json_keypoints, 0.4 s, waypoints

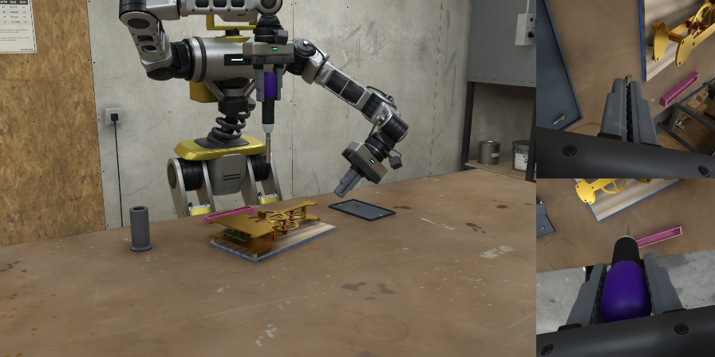R 433 -87 309, 0 0 -100, 9 -100 0, 34. L 469 97 63, -8 -69 -72, -11 -71 69, 2. Base. Camera 1575 -684 450, -86 45 -25, 46 89 -1
{"right": {"points": [433.0, -86.9, 429.3, 430.1, -59.8, 309.3, 435.3, -113.9, 309.3]}, "left": {"points": [479.2, 179.1, 149.2, 467.9, 88.7, 70.4, 470.3, 104.3, 55.1]}, "base": [0.0, 0.0, 0.000]}

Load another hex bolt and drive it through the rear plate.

{"right": {"points": [443.5, -29.5, 429.9, 443.4, -19.3, 309.9, 444.4, -39.3, 309.9]}, "left": {"points": [479.8, 185.8, 137.4, 458.8, 81.8, 80.0, 473.3, 90.3, 64.1]}, "base": [0.0, -0.1, 0.000]}
